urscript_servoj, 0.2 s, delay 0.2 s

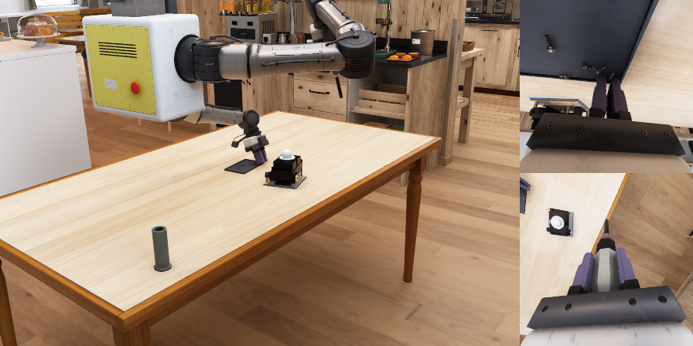R joints 90 64 -68 116 80 -94 -165, 506 -330 489, 42 0 -91, 52 -82 24, 30. L joints 49 4 -54 40 62 -67 -71, 616 45 22, -1 -37 -93, 100 -4 0, 6. Torso joints 421. Base. Camera -1072 -1215 733, 75 57 -34, 59 -80 -3
servoj([1.5715, 1.1196, -1.1863, 2.0306, 1.3997, -1.6421, -2.8841]) # right
rq_move(172) # right
servoj([0.8508, 0.0733, -0.9358, 0.6916, 1.0859, -1.1702, -1.2377]) # left
rq_move(238) # left
set_torso([0.421])
set_base([0.000, 0.000, 0.0000])

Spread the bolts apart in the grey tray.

servoj([1.5726, 1.1195, -1.1853, 2.0305, 1.3996, -1.6423, -2.8841]) # right
rq_move(255) # right
servoj([0.8584, 0.0897, -0.9383, 0.7185, 1.1016, -1.2139, -1.2933]) # left
rq_move(236) # left
set_base([0.000, 0.000, 0.0002])
